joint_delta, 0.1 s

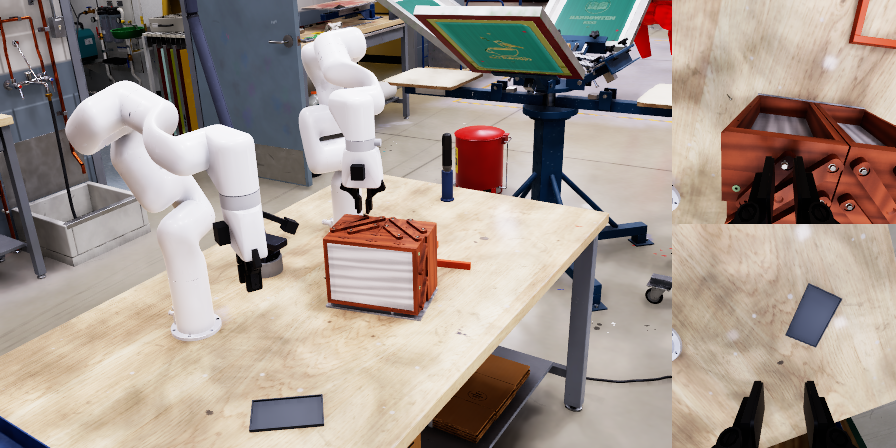R joints 22 -29 -34 129 -16 76 -67, 399 -450 290, 0 0 -100, 88 -47 0, 34. L joints 30 -23 14 137 6 66 -27, 307 74 239, 0 0 -100, 93 37 0, 16. Camera 1299 -1315 907, -57 73 -39, 80 59 -7

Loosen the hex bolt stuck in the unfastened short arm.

L500501500501500498499500
